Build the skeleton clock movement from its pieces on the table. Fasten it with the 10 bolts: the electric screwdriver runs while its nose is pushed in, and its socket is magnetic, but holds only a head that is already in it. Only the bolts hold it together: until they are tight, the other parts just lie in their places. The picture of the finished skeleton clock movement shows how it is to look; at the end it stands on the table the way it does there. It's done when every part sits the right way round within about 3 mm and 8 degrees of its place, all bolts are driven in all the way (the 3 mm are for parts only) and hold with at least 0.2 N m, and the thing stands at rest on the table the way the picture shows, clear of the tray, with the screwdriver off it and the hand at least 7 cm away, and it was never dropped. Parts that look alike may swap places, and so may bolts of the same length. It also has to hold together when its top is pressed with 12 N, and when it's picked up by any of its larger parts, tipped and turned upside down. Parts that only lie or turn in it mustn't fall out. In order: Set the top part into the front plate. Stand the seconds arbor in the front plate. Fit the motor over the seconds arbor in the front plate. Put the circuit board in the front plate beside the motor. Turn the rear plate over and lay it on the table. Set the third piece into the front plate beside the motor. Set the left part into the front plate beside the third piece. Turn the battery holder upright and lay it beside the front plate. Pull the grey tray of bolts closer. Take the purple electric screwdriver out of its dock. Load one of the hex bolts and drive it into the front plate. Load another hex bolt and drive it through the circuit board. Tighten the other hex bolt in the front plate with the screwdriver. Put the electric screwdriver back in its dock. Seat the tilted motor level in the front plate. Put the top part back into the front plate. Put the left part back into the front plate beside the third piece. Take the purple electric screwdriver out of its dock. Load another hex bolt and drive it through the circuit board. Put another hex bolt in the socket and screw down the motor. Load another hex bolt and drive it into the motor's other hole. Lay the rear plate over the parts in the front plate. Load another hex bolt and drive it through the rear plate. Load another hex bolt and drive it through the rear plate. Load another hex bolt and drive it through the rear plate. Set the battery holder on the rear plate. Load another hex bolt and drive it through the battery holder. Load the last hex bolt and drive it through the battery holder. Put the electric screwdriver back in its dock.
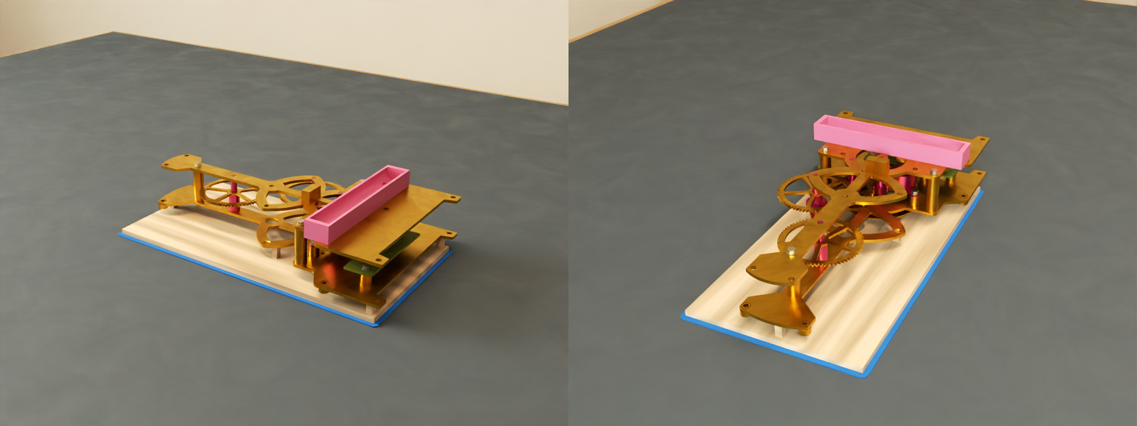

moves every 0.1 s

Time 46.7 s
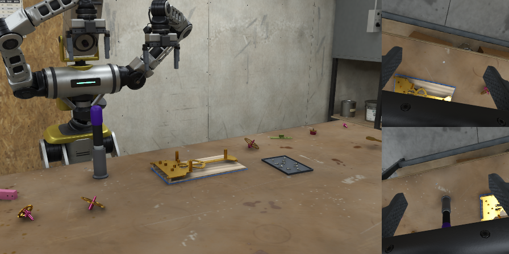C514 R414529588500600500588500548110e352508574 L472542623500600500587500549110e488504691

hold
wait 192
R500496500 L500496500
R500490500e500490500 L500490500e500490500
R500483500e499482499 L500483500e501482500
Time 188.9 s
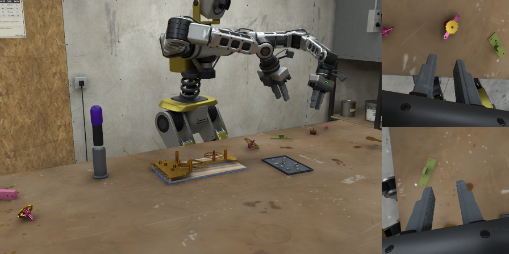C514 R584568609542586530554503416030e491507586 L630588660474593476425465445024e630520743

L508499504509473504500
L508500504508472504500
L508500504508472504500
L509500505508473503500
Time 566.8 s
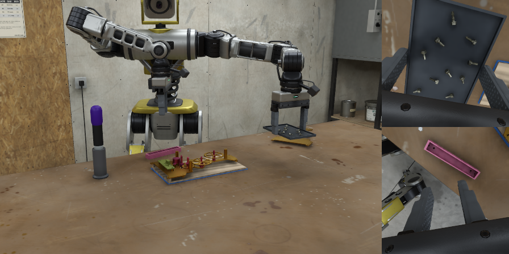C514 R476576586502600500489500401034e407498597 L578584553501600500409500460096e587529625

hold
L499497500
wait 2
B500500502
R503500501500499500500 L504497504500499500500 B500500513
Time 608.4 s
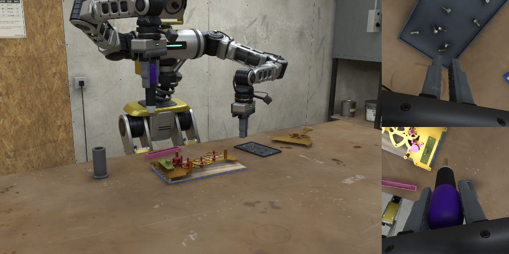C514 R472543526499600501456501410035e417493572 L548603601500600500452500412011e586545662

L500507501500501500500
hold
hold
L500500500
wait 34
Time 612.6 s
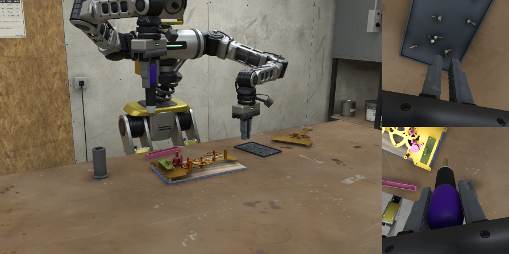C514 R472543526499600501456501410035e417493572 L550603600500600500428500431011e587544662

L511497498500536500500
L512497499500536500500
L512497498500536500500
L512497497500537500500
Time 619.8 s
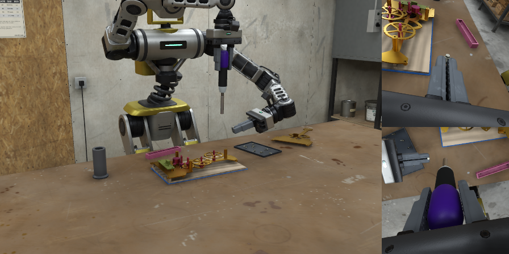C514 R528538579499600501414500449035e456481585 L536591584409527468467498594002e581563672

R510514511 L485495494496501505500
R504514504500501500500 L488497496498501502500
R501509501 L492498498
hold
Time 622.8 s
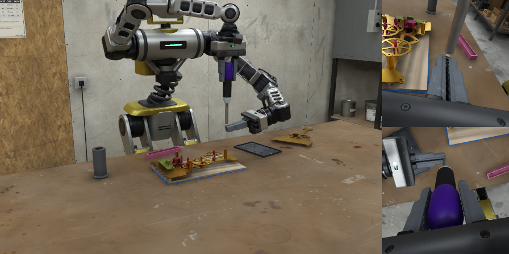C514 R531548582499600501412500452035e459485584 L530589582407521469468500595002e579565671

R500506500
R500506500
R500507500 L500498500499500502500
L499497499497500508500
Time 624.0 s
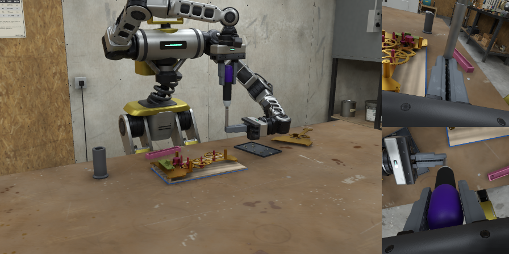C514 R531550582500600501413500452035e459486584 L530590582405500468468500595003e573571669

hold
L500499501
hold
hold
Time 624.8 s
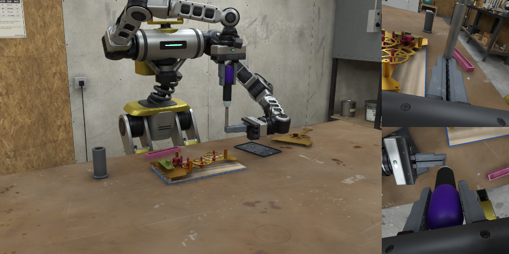C514 R531551582499600501412500452035e459486584 L530590582405501468468499595002e573571669

R501504498
R502503500
R501504501 L500497500
R499501501
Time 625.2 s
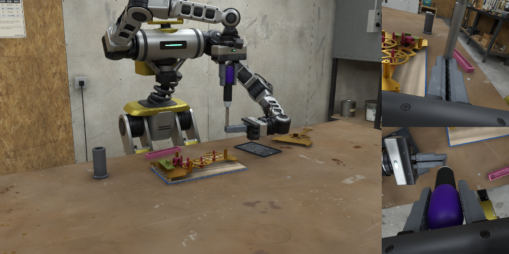C514 R531551582499600502413500451035e460486584 L530590582405500468468500595003e573571669

R499496501
R499495501
hold
hold
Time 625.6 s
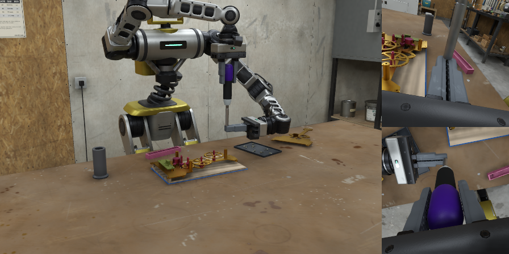C514 R531549582500600501412500452035e459485584 L529589582405499468468500595002e573571669

R500500500
hold
hold
hold
L500500500500499500518
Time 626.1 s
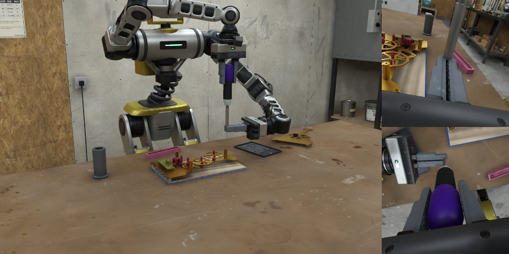C514 R531549582499600501412500452035e459485584 L530589582405499468468500595002e573571669

hold
L500500500500500500500
hold
hold
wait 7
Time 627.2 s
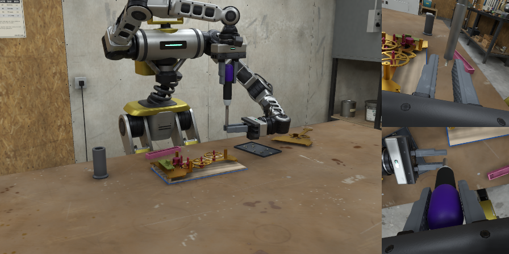C514 R531550582499600501412500452035e459486584 L530589582405499468468500595020e573571669

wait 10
R499498500 L502500501
R495490495500502500500 L513501504501500497500
R490483489500504499500 L526503507503500494497
R481488480500507499500 L528506505507499484500
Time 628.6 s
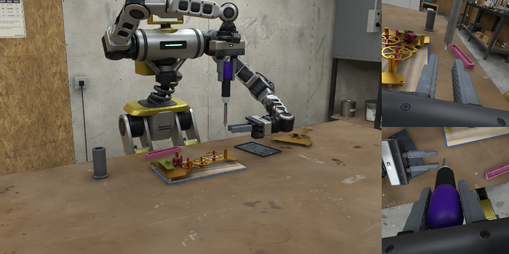C514 R529546580500600501411500454035e457484584 L535590584405504468468499595017e575569670

R472500472500509500500 L523509501512499473497
R467506467500511500500 L519510499514499468500
R467507467500512500500 L518510499514499467497
R468507466500512501500 L519510499514499467500
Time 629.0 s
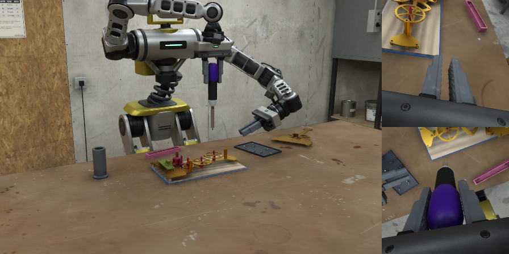C514 R516548567501600501405501469035e445484578 L544594584418550472465496594011e584557671

R467507464500511501500 L521509499514498467500
R467508463500511500500 L523509500514497467500
R467508464500511500500e477504494 L524508501513497466500
R468508466500511500500 L523507501512497467500
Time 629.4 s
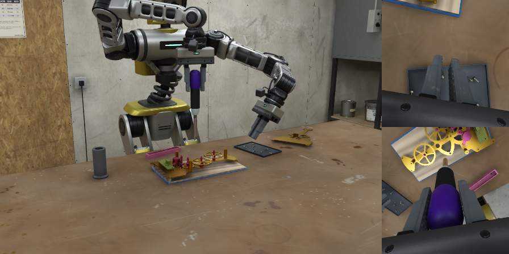C514 R501552551500600502401500485035e434487574 L554598584454587484460496591011e588544664

R470507468500511500500 L523506501512497468500
R474507472500510500500 L521506501511497472500
R479506477500508500500 L517506500508498477500
R487507486 L510510500505499486500
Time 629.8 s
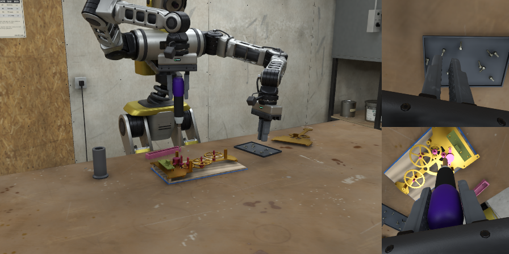C514 R490555539501600502400501500035e427490572 L563601584494600497455499589011e585537655

R493510493499502501500 L504512500502499494500
R497507497 L501510501501500498500
R500502500500501500500
hold
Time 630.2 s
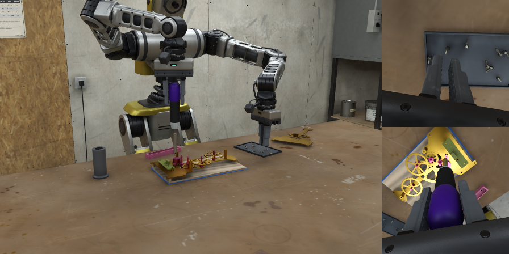C514 R488558536500600501400500502035e426492572 L564604584500600500454500589011e583538653

hold
hold
hold
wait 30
R499501500 L500502500500501500500
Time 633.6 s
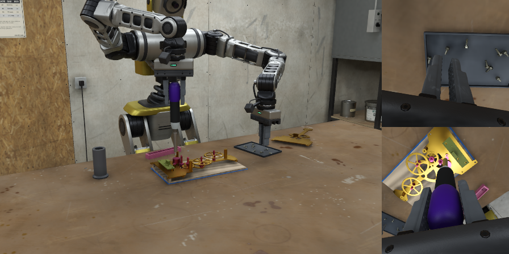C514 R488558537500600501400500502035e426492572 L564604584500600500455500589011e583538653

R497508500 L501509500500505500500
R496514500 L501516500500507500500
R497513500e496511496 L501516500500505500500
R499509500 L500512500500503500500
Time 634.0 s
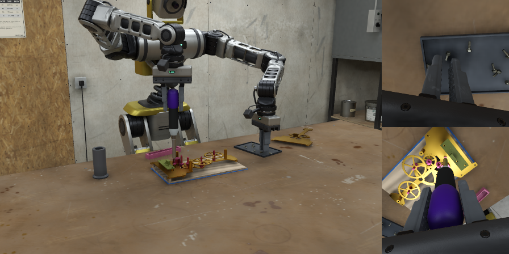C514 R487563537500600501400500503035e425494571 L564610584499600500462500592011e582540653

R500506500 L500508500
R500503500 L500505501
R500502501 L500503501
R500501501 L500501500500500500497
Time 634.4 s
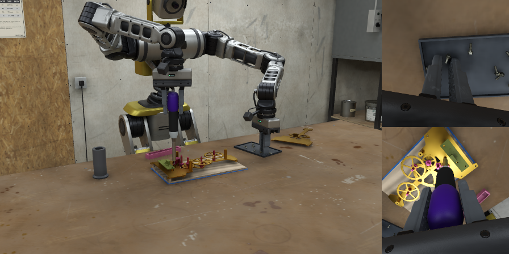C514 R487565537500600501400500502035e425496570 L564612584500600500462500593009e582541653

R500502500
R500503499 L500501500500500500497
hold
hold
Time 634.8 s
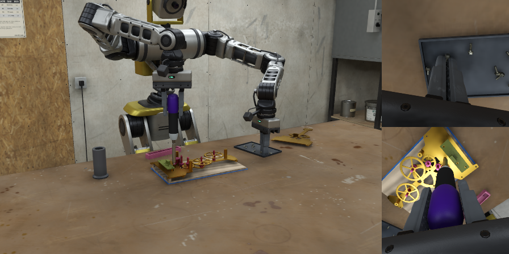C514 R487566536500600501400500503035e425497570 L564612584500600500462500593002e582541652

hold
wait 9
R500500500 L497495501499500503500
R500503500 L493483501497500508500
R500505500 L486477501494500516500
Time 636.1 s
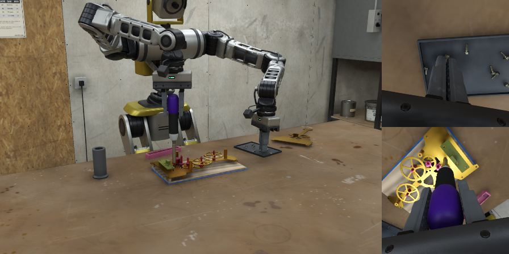C514 R487567536500600502400500503035e425497570 L563609584494600498462500593002e583541654

R500507501 L478481500491501526500
R500508500 L473487499489502533500
L473486498488502535500
L474485499487501535500
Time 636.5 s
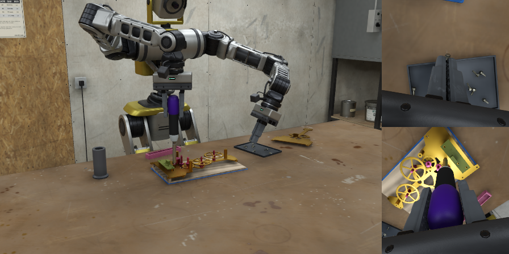C514 R487568536500600501400500503035e425497570 L552601584452586484465498594002e587546664

L474484499487501535500
L474484500487501535500
L475483500487501535500
L476484500489501531500
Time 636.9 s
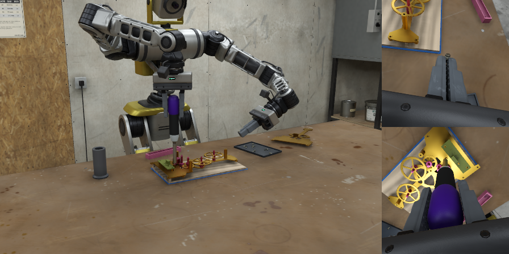C514 R487568536501600501400501503035e425497570 L541594584416546471467499594002e584558671

L476486498491501524500
R498506500 L477490496494500516500
L481494495497500508500
L487497497
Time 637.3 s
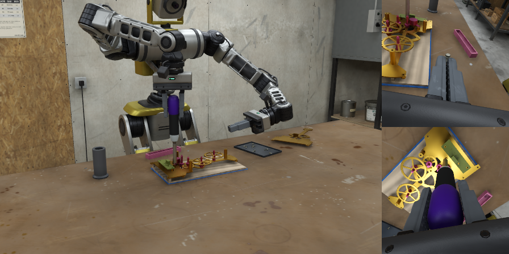C514 R487568536501600501400501502035e425497570 L533590583408522468467500594002e579565671

L493499499
hold
R499507500
hold
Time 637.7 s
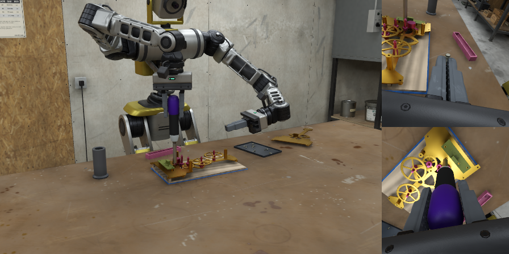C514 R487568536501600501400501503035e425497570 L530589583407521468468500595002e579566671

hold
hold
hold
R498507500
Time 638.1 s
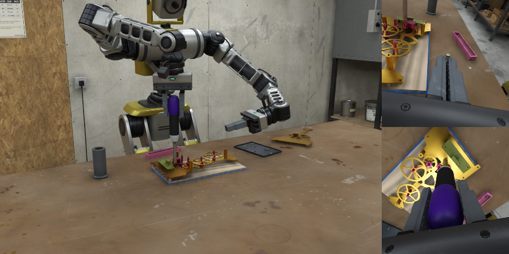C514 R487568536501600501400501503035e425497570 L530589583407521468468500595002e579566671

hold
hold
hold
hold
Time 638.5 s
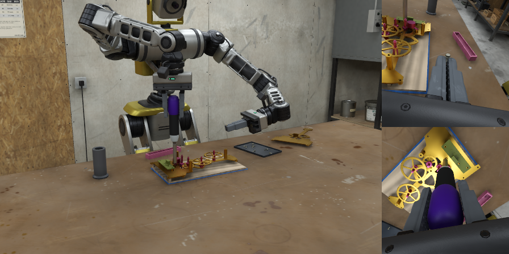C514 R487568536501600501400501503035e425497570 L530589583407521468468500595002e579566671

R498508501
hold
R498508500
hold
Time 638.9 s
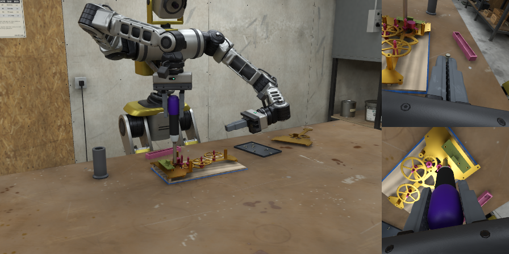C514 R487568537501600501400501502035e425497570 L530589583407521468468500595002e579566671

R499508500
hold
hold
hold
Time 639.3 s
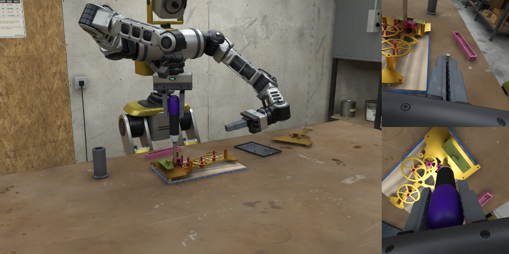C514 R488568536501600501400501503035e425497570 L530589583407521468468500595002e579566671

hold
R498509500
hold
hold
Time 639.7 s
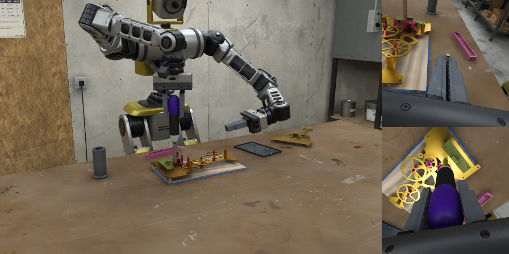C514 R488568536501600501400501503035e425497570 L530589583407521468468500595002e579566671

hold
hold
hold
hold
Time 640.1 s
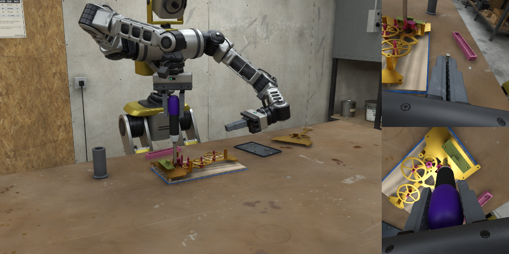C514 R488568536501600501400501503035e425497570 L530589583407521468468500595002e579566671

hold
hold
hold
hold
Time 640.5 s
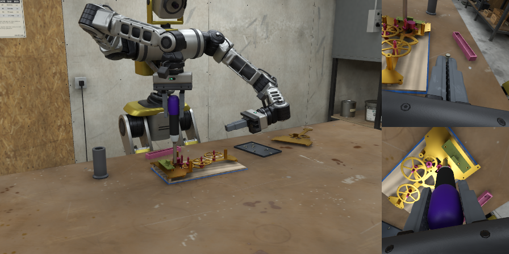C514 R488568536501600501400501503035e425497570 L530589583407521468468500595002e579566671

hold
hold
R498510500
hold
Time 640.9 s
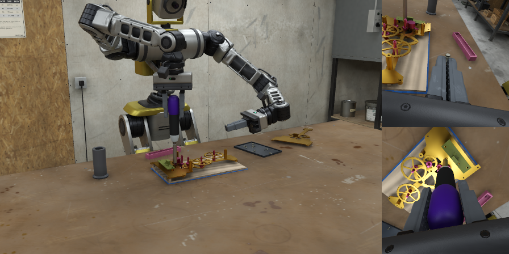C514 R488568536501600501400501503035e425497570 L530589583407521468468500595002e579566671

hold
hold
hold
hold
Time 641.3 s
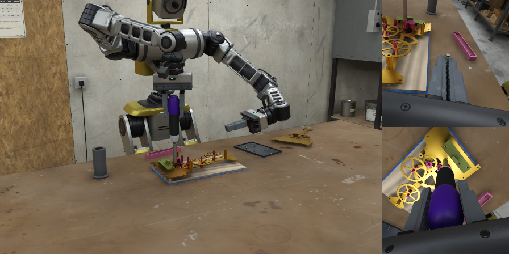C514 R488568536501600501400501503035e425497570 L530589583407521468468500595002e579566671

hold
hold
hold
hold
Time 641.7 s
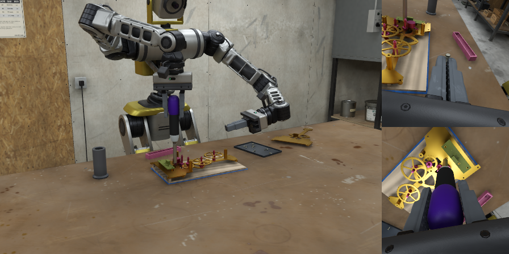C514 R488568536501600501400501503035e425497570 L530589583407521468468500595002e579566671

hold
hold
hold
R498509500
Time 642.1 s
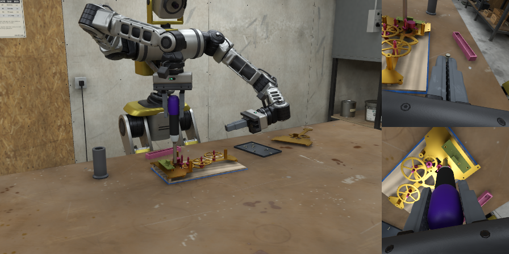C514 R488568536501600501400501503035e425497570 L530589583407521468468500595002e579566671

R499506500
R499504500
hold
R500505500
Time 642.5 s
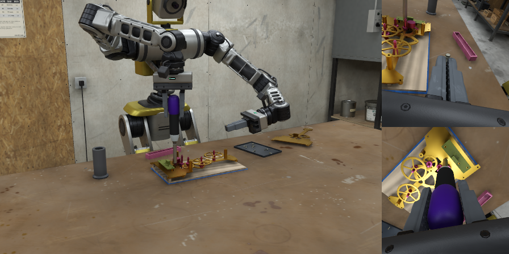C514 R488567536501600501400501503035e425497570 L530589583407521468468500595002e579566671

hold
R501505500
R500505501
R500505502
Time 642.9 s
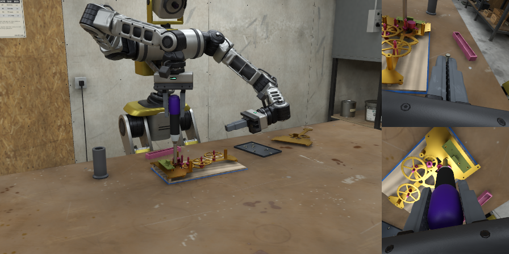C514 R488567536500600501400500502035e426497570 L530589583407521468468500595002e579566671

R499505502
R498505502
R496504502
L500500500
